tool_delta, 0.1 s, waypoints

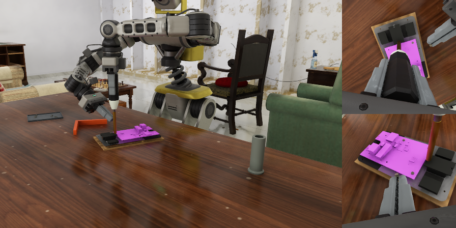R -232 369 1203, 74 57 -36, -39 -7 -92, 2. L -200 240 1118, 0 100 0, 4 0 100, 34. Base. Camera 1194, 0 28 96, 100 -2 0

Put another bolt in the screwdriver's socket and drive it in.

R509503544499505506498 L500500504500500499467 B500500500
